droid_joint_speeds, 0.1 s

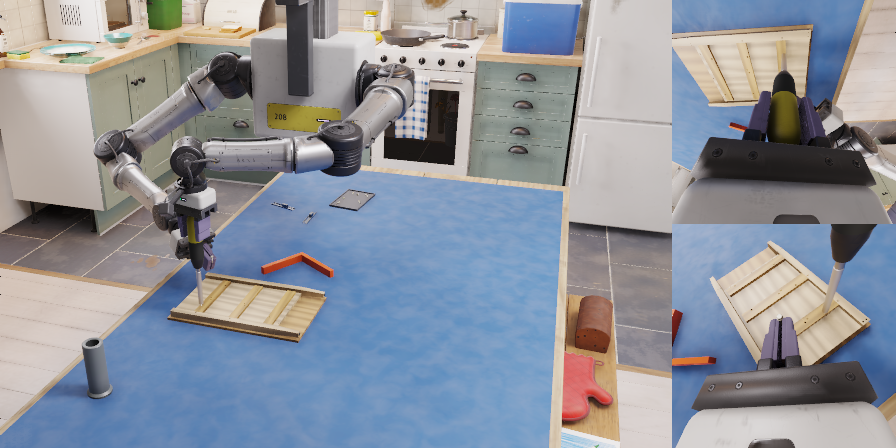R joints 42 49 -74 110 -125 16 -2, 486 -101 88, 45 78 -43, 86 -50 0, 2. L joints 82 0 -84 65 80 -92 51, 576 -81 208, -1 0 -100, -23 -97 0, 32. Torso joints 491. Base. Camera 1868 650 877, -87 -27 -41, -30 95 0

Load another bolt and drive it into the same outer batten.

[0.00, 0.00, 0.00, 0.00, 0.00, 0.00, 0.00, 1.00, -0.01, 0.02, 0.00, 0.03, 0.00, 0.00, 0.02, 1.00, 0.000, 0.000, 0.000, 0.00]
